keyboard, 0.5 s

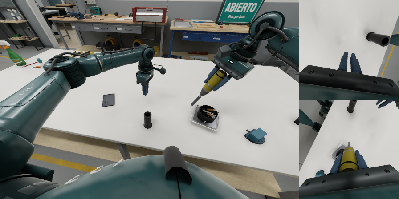R 253 265 351, -26 96 8, -52 -21 83, 37. L -23 395 450, -3 99 -12, -37 -12 -92, 11. Base. Camera 522, 0 71 70, 100 0 0

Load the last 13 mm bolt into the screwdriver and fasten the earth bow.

R> d65 f13 s25 k4 q1 l13 x37
